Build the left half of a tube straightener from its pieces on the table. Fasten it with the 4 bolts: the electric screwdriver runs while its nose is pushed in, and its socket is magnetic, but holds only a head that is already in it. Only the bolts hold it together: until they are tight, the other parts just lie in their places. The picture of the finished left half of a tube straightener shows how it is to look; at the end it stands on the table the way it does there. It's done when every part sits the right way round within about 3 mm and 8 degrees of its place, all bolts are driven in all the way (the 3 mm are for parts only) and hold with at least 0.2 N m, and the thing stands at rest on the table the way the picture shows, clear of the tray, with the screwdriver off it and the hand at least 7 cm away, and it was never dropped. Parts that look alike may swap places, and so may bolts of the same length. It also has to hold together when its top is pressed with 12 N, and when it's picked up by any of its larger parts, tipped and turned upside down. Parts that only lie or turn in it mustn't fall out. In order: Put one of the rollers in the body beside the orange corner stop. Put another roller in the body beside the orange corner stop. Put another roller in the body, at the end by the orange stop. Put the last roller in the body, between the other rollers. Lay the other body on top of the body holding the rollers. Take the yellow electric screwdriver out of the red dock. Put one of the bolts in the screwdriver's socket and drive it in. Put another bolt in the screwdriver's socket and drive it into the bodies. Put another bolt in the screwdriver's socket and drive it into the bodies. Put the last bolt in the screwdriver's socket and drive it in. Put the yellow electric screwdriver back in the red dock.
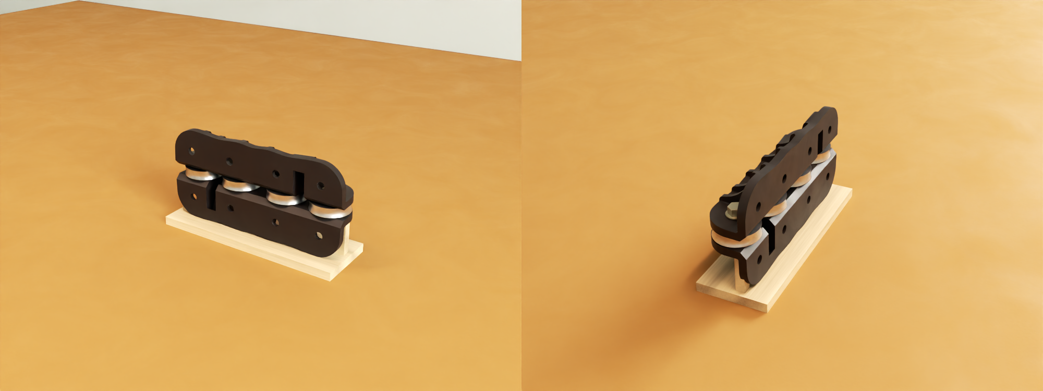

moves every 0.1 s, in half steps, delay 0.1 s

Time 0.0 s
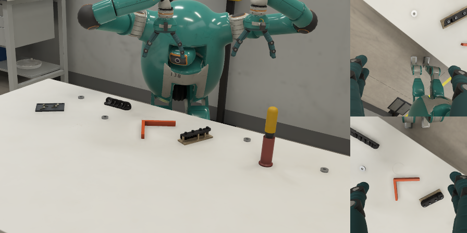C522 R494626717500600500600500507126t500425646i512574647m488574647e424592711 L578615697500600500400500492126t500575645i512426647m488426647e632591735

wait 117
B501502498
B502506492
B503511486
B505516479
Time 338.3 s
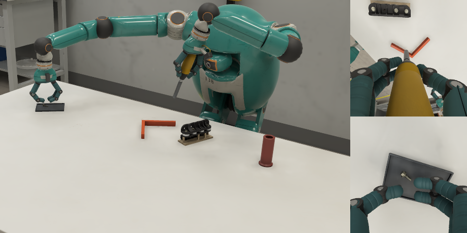C522 R376684724500600500587500550015t500483630i512515631m488515631e427616778 L513627665471594519421488439022t500520645i512482647m488480647e600599656

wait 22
Li500514495
hold
hold
hold
hold
R499502502
R496506502500498500500
R496510502
R499512502
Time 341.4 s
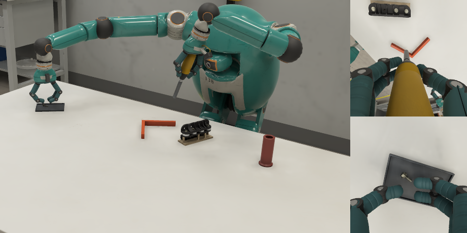C522 R375685724500600500586500550015t500483630i512515631m488515631e427617777 L513627665471594519421488439022t500520645i512482647m488480647e600599656

R499512502
R500512500
R498510499
R498510499
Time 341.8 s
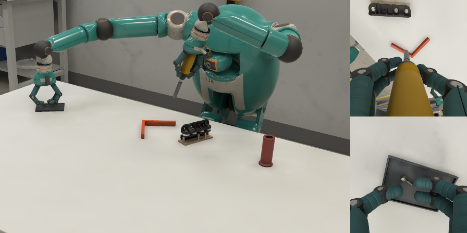C522 R375688724500600500586500550015t500483630i512515631m488515631e427618777 L513627665471594519421488439022t500520645i512482647m488480647e600599656

R500510500
R502510501
R502510501
R499512502
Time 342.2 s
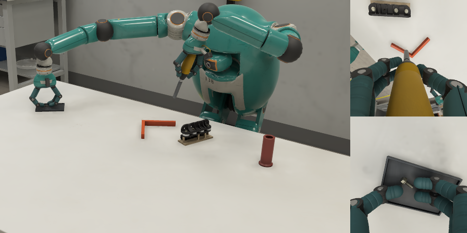C522 R375690724500600500586500550015t500483630i512515631m488515631e427619776 L513627665471594519421488439022t500520645i512482647m488480647e600599656

hold
R500500500
hold
hold
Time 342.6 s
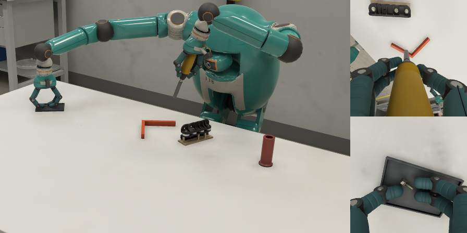C522 R375690724500600500586500550015t500484630i512515631m488515631e427619776 L513628665471594519421488439022t500520645i512482647m488480647e600599656

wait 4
Rt500505500i500496500m500496500
R500500500502500501500i500495500m500495500
R500502500t500505500i500495500m500495500
Rt500504500i500495500m500495500
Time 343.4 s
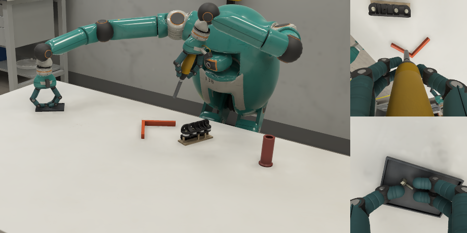C522 R375690724500600500586500550007t500488629i512512631m488512631e427619776 L513627665471594519421488439022t500520645i512482647m488480647e600599656

Rt500503500i500495500m500495500
Rt500503500i500495500m500495500
R500504500t500504500i500495500m500495500
Rt500504500i500497500m500497500
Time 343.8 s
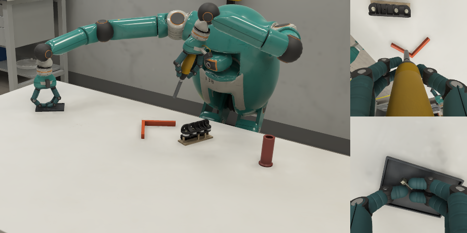C522 R375690724500600500586500550000t500491629i512507631m488506630e427619776 L513627665471594519421488439022t500520645i512482647m488480647e600599656

Rt500500499i500499499m500500499
Rt500501498i500498498m500500499
hold
Rt500502499i500497499m500498499
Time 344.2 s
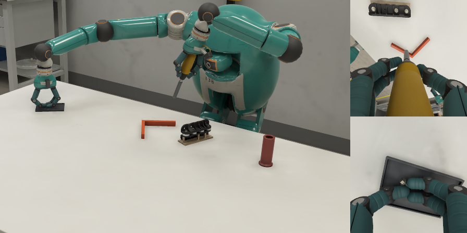C522 R375690724500600500586500550000t500492628i512506630m488505630e427619776 L513628665471594519421488439022t500520645i512482647m488480647e600599656

Rm500498500
hold
Ri500498500
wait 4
R499500502
R500492500
R501482498499500502500
R508466496496496502500i500497499
